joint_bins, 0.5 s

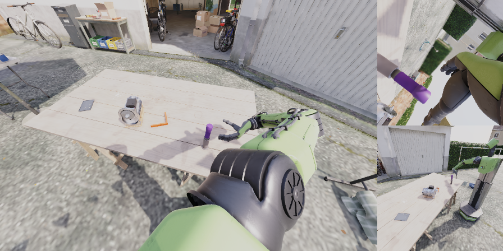R joints -46 71 54 100 -52, 250 -501 221, 92 38 -5, -38 92 -10, 96, tips 15 -13 123, 21 106 124, 4 107 125, -12 107 122. Torso joints 769. Base. Head -48 50. Camera 101 -57 760, 43 -48 -76, -74 -67 0

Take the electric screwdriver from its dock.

127 128 129 128 127 255 128 128 128 128 128 128 128 128 128 128 128 128 111 128 128 128 128 128
